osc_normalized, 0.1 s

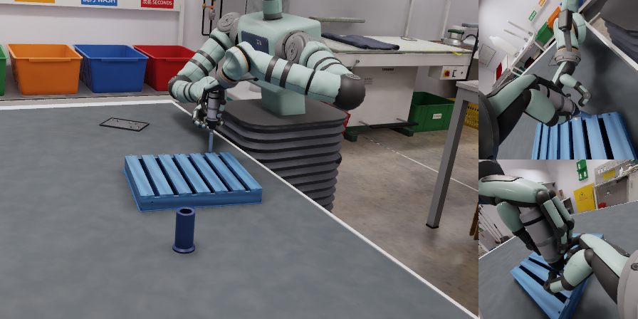R 385 257 124, -16 90 -41, 99 17 0, 22, tips 13 16 90, 13 64 91, 5 37 62. L 387 249 163, 2 -2 -100, -35 94 -3, 25, tips 13 -18 104, 21 -56 105, 5 -56 106. Base. Camera 1025 1567 567, -46 -82 -35, -88 46 9

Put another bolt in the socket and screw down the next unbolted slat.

[0.000, 0.000, 0.000, 0.000, 0.000, 0.000, 0.55, 0.000, 0.000, 0.000, -0.002, -0.011, 0.000, 0.000, 0.000, 0.000, 0.000, 0.000, 0.000, 0.000, 0.000, 0.000, 0.74, 0.000, 0.000, 0.000, 0.000, 0.000, 0.000, 0.000, 0.000, 0.000, 0.000, 0.000, 0.000]
